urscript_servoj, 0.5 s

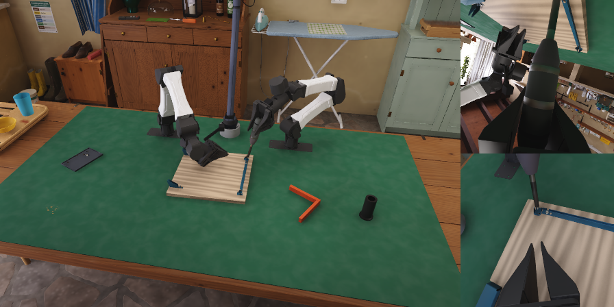R joints 35 22 110 44 45 96, 264 30 66, -37 61 -70, 86 51 -1, 12. L joints 49 -66 153 23 100 12, 230 138 166, 75 -58 -32, 57 81 -14, 35. Camera 1441 267 916, -80 -15 -58, -18 98 0
servoj([0.6139, 0.3905, 1.9215, 0.7655, 0.7795, 1.6788]) # right
rq_move(213) # right
servoj([0.8538, -1.1580, 2.6625, 0.4021, 1.7539, 0.2156]) # left
rq_move(136) # left

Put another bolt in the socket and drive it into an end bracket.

rq_move(212) # right
servoj([0.8580, -1.1843, 2.6809, 0.4157, 1.7578, 0.2136]) # left
rq_move(170) # left
